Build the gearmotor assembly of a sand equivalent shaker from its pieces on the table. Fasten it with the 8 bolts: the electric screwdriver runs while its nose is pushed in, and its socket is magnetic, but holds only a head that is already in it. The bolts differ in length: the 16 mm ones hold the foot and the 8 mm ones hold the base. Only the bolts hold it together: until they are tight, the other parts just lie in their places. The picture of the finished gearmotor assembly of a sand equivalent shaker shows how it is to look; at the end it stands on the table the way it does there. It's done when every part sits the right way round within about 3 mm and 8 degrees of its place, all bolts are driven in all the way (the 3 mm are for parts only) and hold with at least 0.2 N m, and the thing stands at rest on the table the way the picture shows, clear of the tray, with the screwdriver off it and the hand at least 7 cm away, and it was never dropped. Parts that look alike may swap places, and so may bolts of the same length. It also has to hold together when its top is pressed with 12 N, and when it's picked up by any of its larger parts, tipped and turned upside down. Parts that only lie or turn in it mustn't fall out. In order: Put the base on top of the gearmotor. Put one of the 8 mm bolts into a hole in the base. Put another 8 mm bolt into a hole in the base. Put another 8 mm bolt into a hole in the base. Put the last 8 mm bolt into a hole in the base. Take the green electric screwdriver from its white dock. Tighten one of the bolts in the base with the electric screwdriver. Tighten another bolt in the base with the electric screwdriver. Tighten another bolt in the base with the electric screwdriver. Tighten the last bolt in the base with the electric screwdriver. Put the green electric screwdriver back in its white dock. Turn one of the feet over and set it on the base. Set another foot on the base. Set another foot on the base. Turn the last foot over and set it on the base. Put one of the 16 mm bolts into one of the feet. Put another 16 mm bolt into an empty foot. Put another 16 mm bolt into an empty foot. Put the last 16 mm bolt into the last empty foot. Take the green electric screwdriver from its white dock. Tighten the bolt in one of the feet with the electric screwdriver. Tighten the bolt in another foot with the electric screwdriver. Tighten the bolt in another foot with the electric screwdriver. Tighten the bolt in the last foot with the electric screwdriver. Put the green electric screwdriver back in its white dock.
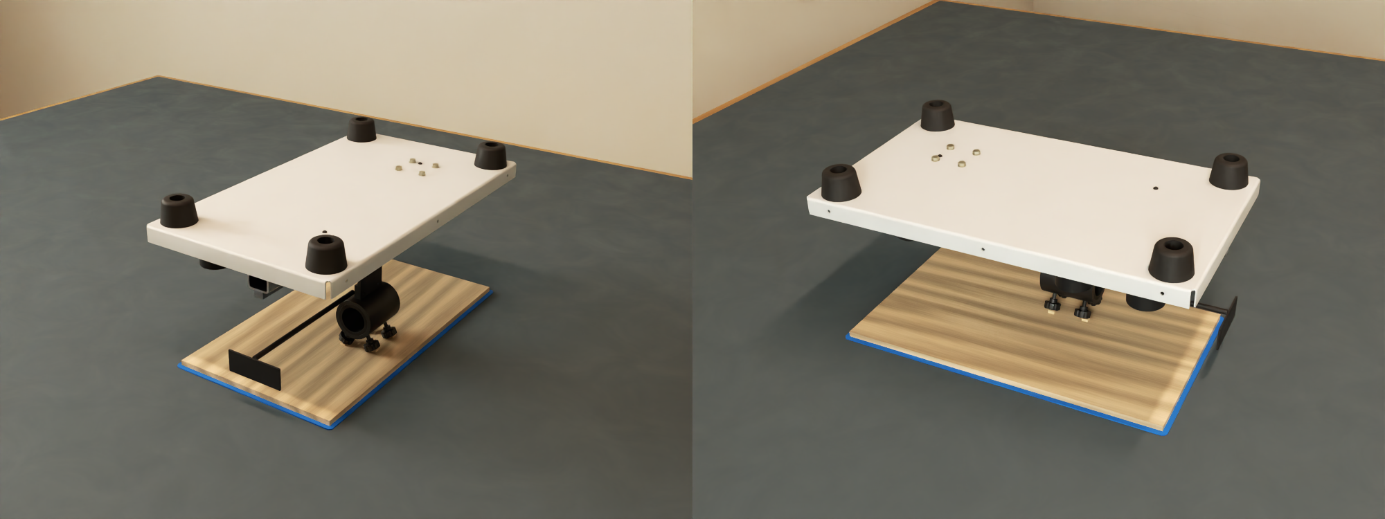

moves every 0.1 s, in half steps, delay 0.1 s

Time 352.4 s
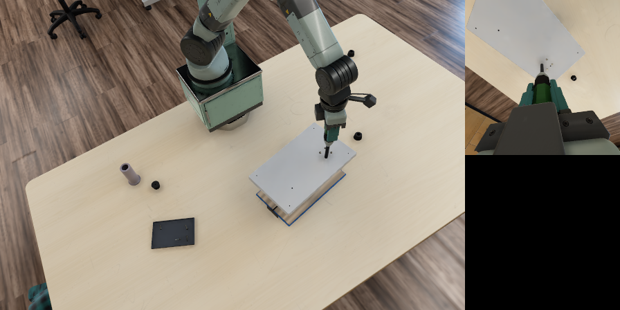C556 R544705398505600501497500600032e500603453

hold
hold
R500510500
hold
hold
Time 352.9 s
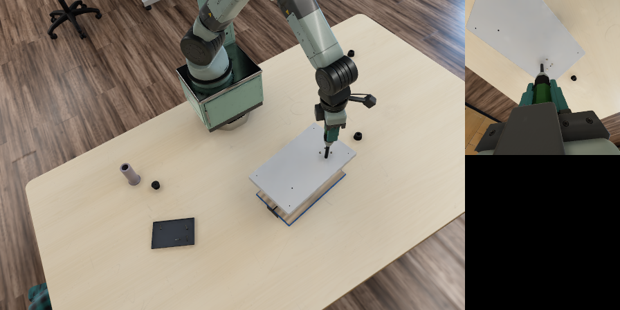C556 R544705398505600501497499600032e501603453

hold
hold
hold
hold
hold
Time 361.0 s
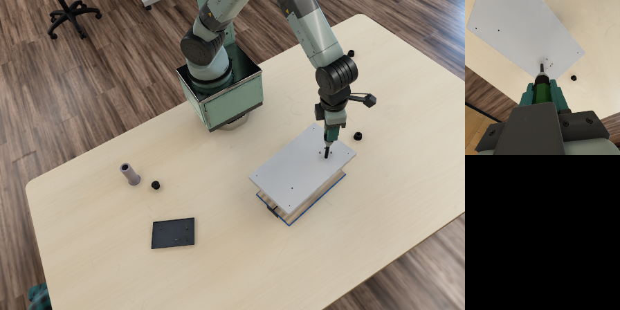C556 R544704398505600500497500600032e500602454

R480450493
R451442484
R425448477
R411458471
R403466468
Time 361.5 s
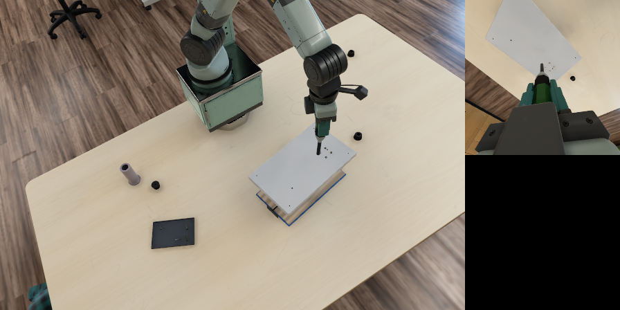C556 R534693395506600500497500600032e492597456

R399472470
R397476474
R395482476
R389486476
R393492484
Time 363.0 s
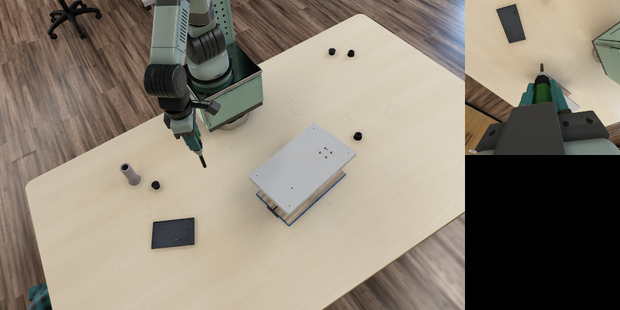C556 R446685386506600500497500600032e459588456

R395508516
R395508518
R395506522
R391512524
R395518526
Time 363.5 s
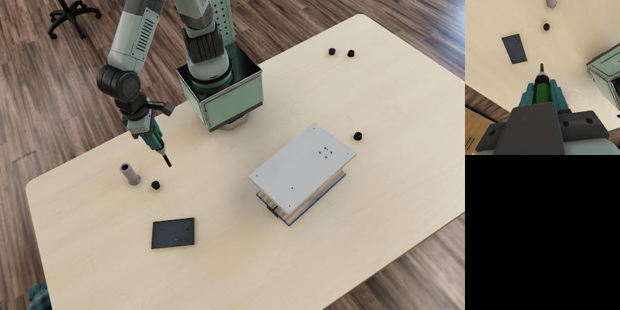C556 R417687391506600500497500600032e453589450

R399520530
R399520534
R403522538
R403526540
R409540540
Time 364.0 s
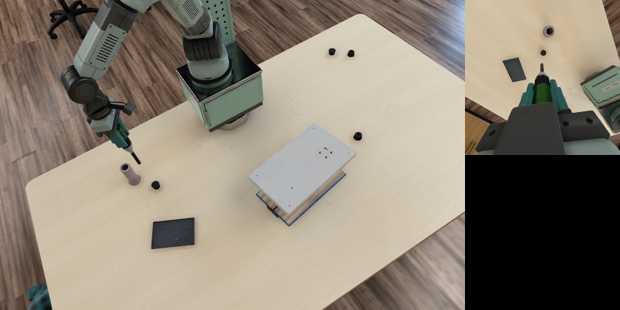C556 R389693399506600500497500600032e443593440

R417554537
R433564535
R451562530
R477548517
R494532506
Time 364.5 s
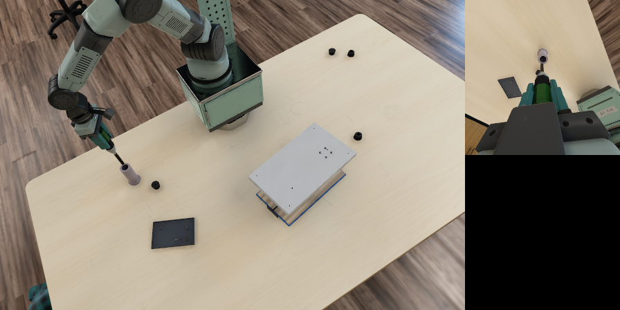C556 R369708409506600500497500600032e428602431

R502514500
hold
R500498500
hold
hold
hold
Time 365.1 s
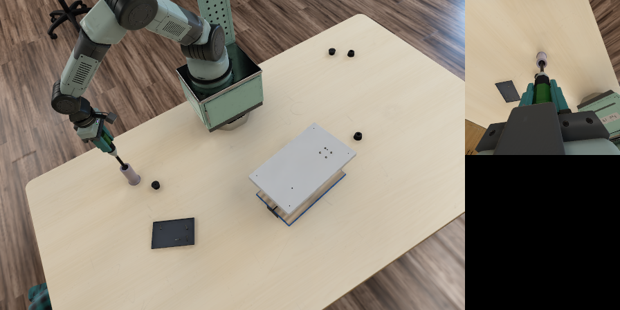C556 R368712410505600500497500600032e426604429

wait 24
R500504500
R500510498
R500526498
R500544500
R500556502e481528473
R498558502
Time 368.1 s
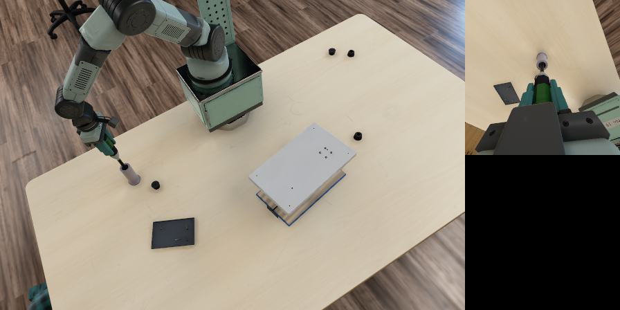C556 R368719410505600500497500600032e424606427

R498558500
R500556498
R502544500
R502530500
R502516500
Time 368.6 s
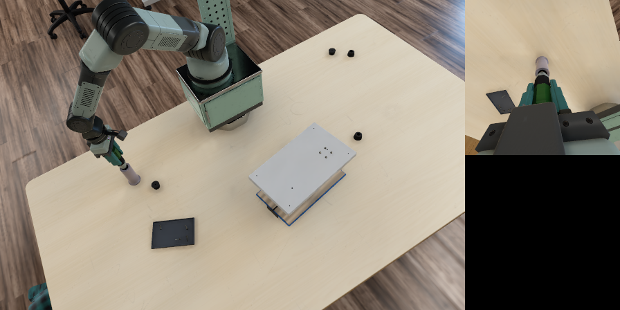C556 R368734410505600500497500600032e418614421

R500508500
R498506500
R498504500500502500520
R500502500
R500502500
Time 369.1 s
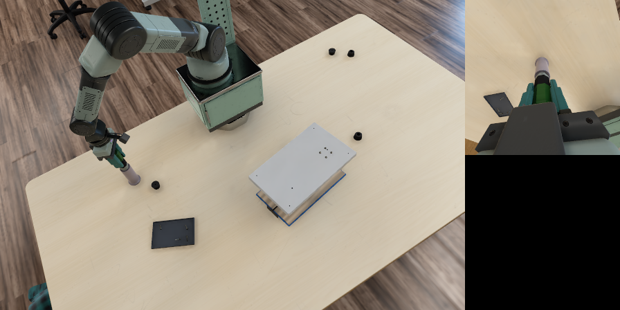C556 R368737410506600500498500600032e417616420

R500502500
hold
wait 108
R500496500
R500484500
R500470500
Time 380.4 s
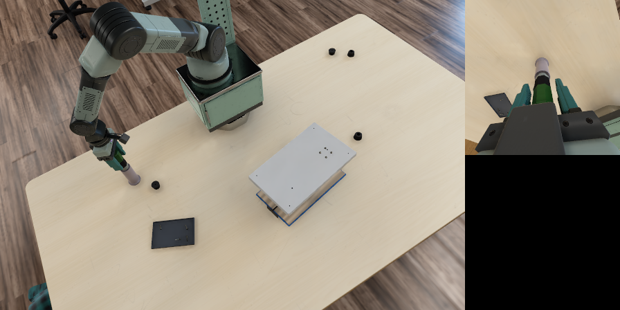C556 R368737410505600500498500600052e417616420

R498456502
R498442502
R498432500500498500500
R504430498502492498500
R514428497508482494500
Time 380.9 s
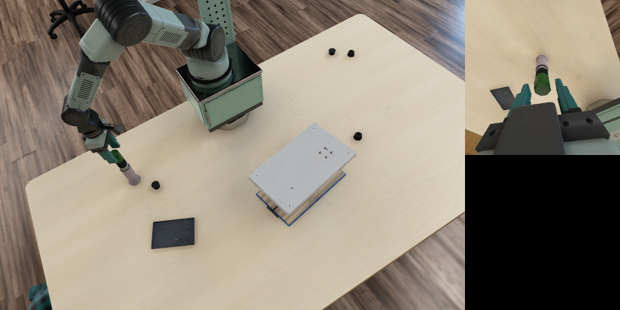C556 R368724410505600500497500600052e422609424

R524438493510474490503
R535448483512470488500
R541468478511468486500
R547496476511466486495
R545520478511468486494
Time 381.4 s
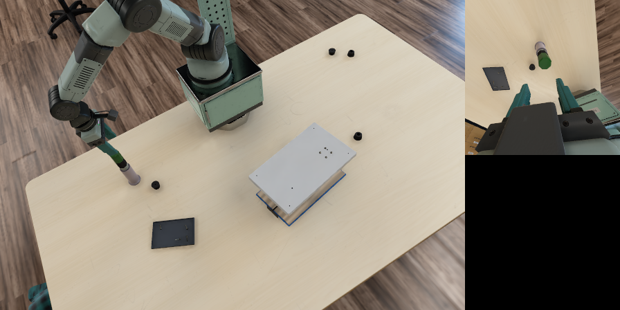C556 R375709407513599510473494596055e429604427

R537534481512470488500
R531546485512468488500
R526552487512468488500
R522552489512468488500
R520554491511468486500
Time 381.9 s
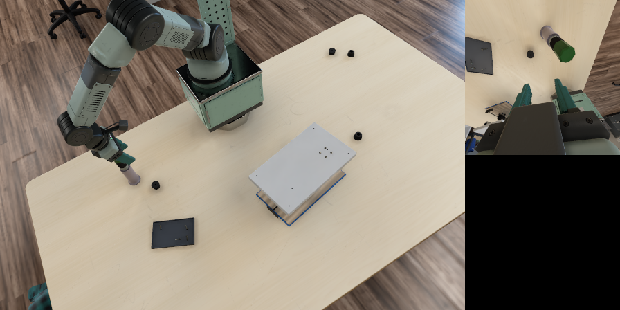C556 R385718402519595526444488582049e429612419

R516554495511468486503
R514558497512468488500
R512558498512468488500
R512556498510468488495
R510556500510468488500
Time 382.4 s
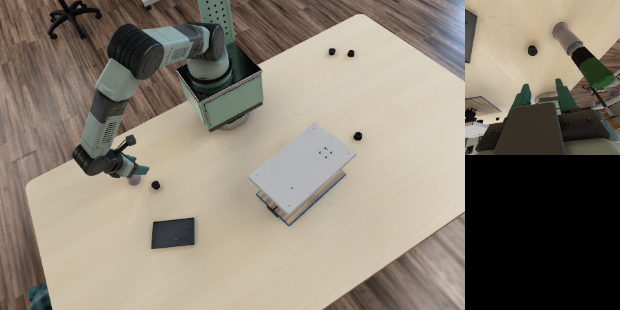C556 R390734400521588543421489560052e426625408

R506558500512468488500
R502558500512468488500
R502558502512468488500
R502560502510470488500
R502560502508476490500
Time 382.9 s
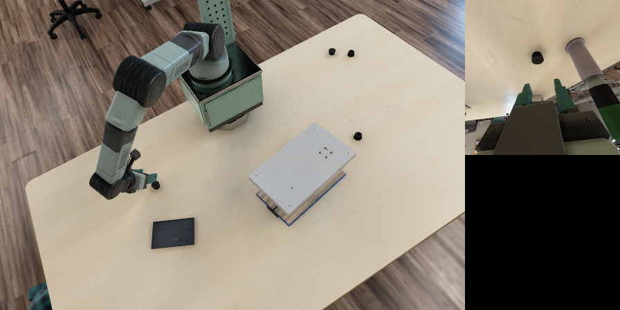C556 R391750400515580558405495532047e424641400

R500556502506484494500
R500544502502492498500
R500528502500496500500
R500512502
hold
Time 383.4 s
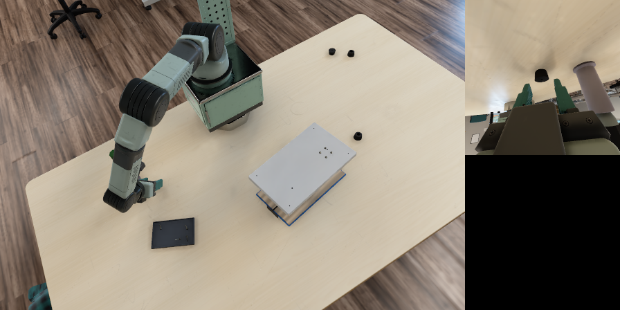C556 R391763401511577563402499518047e423653396

hold
hold
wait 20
R500504500
R500510500
R500516498
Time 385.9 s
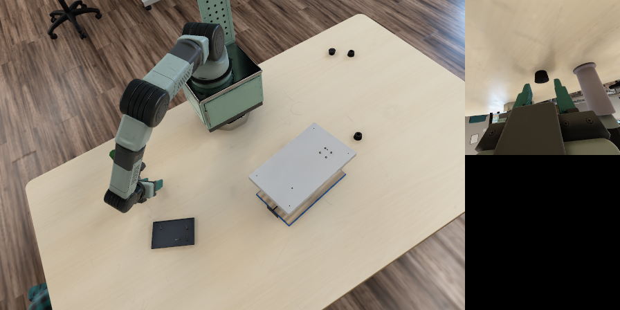C556 R391763401511577563402499518047e423653396

R500520498
R500518500
R498516500
R498508500
hold
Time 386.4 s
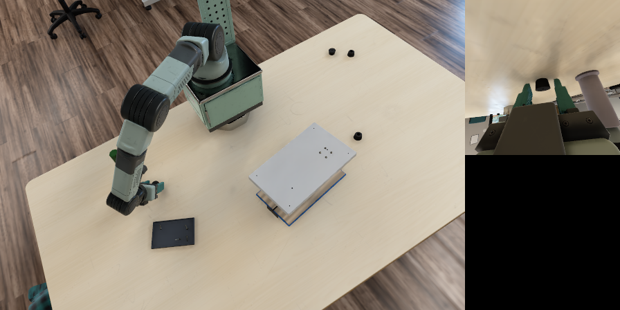C556 R391768401511577563402499518047e422657395

R500500500500500500460
R500500500500500500460
R500500500500500500460
hold
R500500500500500500469
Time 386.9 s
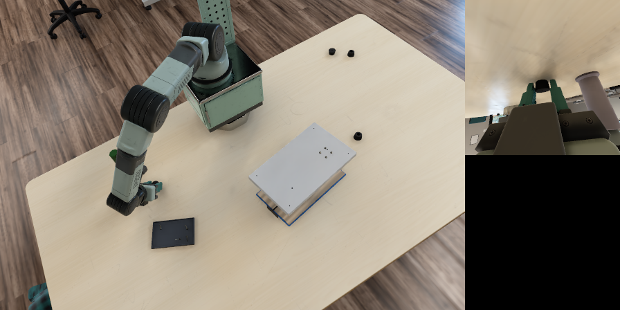C556 R391768401511577563402499518030e422657395

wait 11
R500496500496500500500
R500492500488500502500
R498492498478500503500
R498494496470500505500
R500496496464500505500
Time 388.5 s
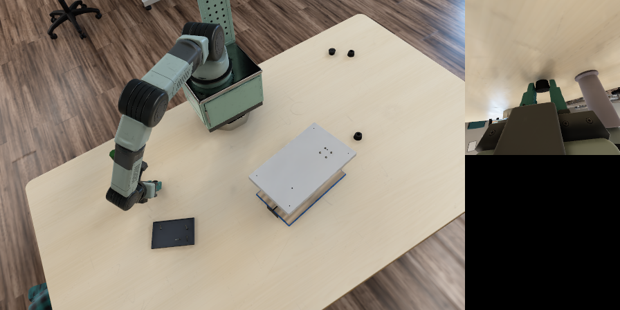C556 R391767401510582556402499518029e422652397

R500498496464500505500
R500498496464502507500
R500498498464500507500
R500498498464500505500
R500500498464500505500
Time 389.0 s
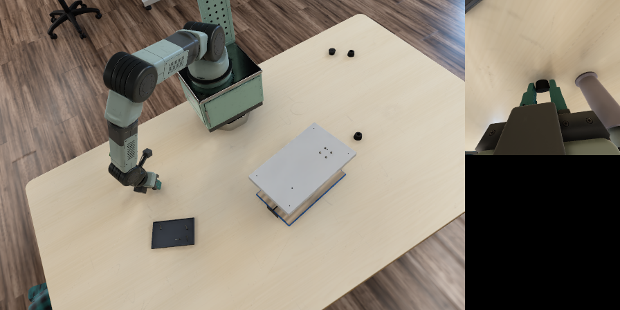C556 R391766400505597526402500519029e417636405

R500500498462500507500
R500500498464500507500
R500500500464500505500
R500498498464500505500
R498498496464500507500
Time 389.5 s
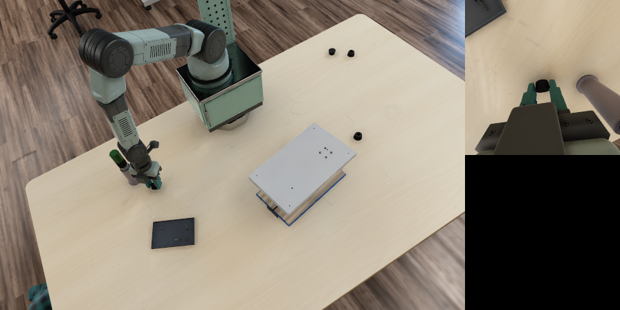C556 R391766400498600492402500519029e401628420

R498500498464500507500
R500500498464500505500e410538592
R500500498462500505500
R498502498462500507500
R500502496464500507500
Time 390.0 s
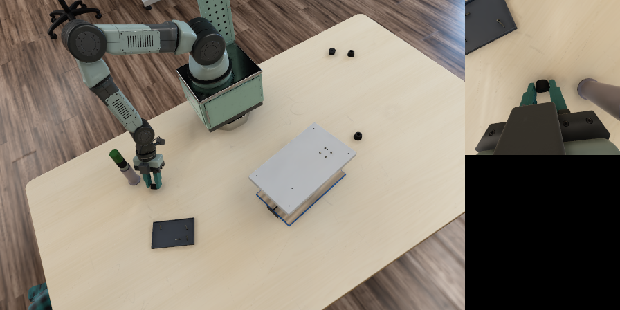C556 R391766399492591460402500519029e378635443

R500504498466500505500
R500504500470500503500
R500506500478500503500
R500506500490500502517
hold
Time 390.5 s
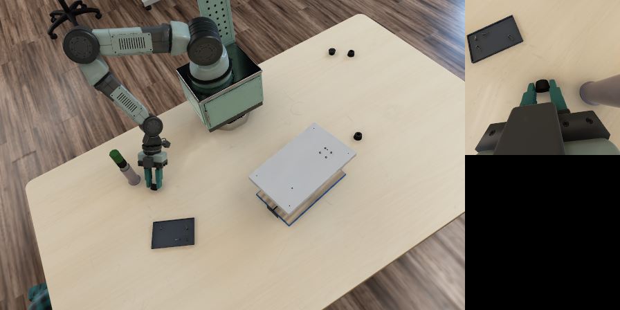C556 R391767398488576436402501519029e366651460

hold
R498502502500500500500
hold
R500500500
hold
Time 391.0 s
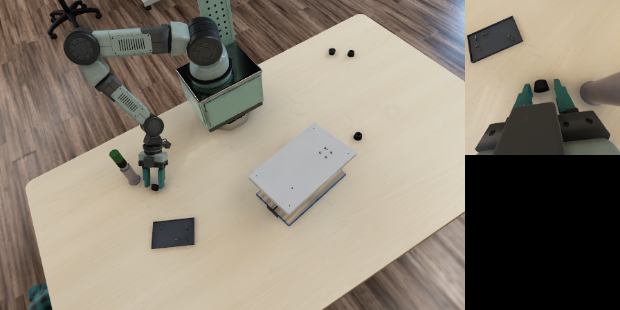C556 R390768399488575435402500519046e365653461

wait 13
R500500500504500500500
R500498500512500498500
R500498500522500495500
R500498500530500495500
R500498500536500493500
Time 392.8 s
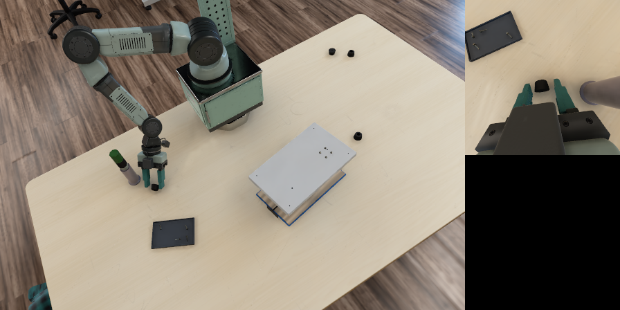C556 R390767399489581442402500519046e368647455

R502498498538500493500
R502498498538500495500
R502500498538500495500
R500500498538500493500
R500500498538500493500
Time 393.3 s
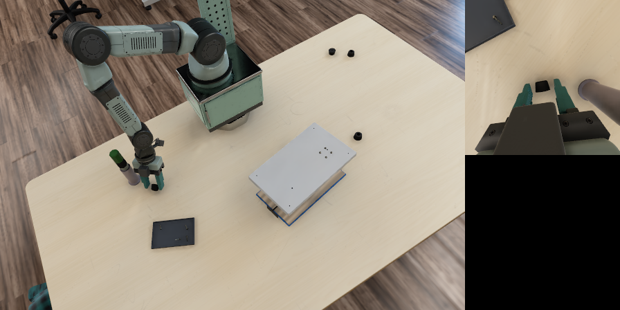C556 R391767398494596472402500519046e387631433

R500500498538500493500
R500500498536500495500
R500498498536500495500
R500498500538500493500
R500500502540500492500
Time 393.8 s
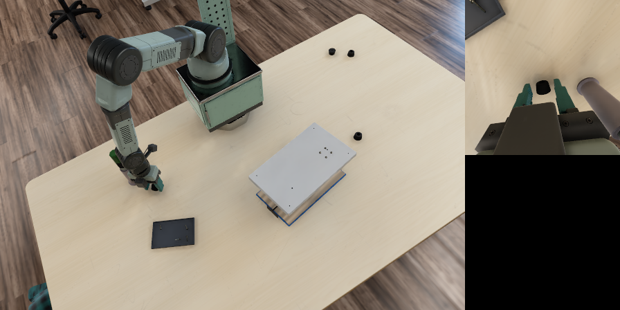C556 R391767398502600509402500519046e415633407

R500500502538500495500
R500500500538500495500
R500502500538500495500
R500502498538500493500
R502502498538500493500
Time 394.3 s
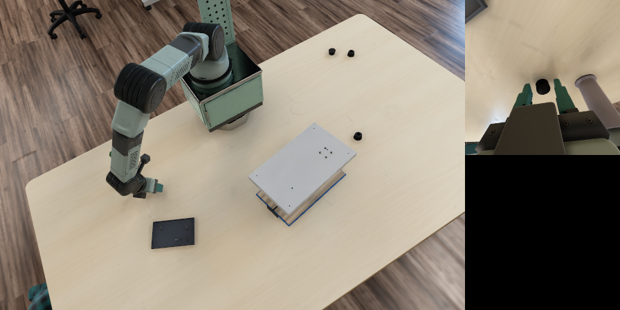C556 R391767398507591541402499519046e424645398

R500502500536500493500
R500502500536500493500
R498502500536500493500
R500502498534500495500
R500504500528500495500
